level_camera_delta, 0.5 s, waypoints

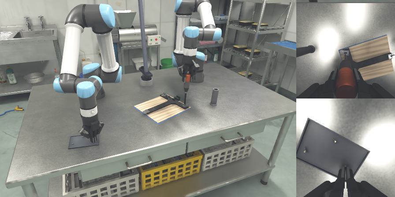R -275 672 821, 0 100 0, 77 0 64, 3. L 238 492 1167, 0 100 -1, -94 0 -34, 35. Camera 700, 0 48 88, 100 0 0

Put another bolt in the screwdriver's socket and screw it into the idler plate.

R500501500500500500501 L500503500499500500465
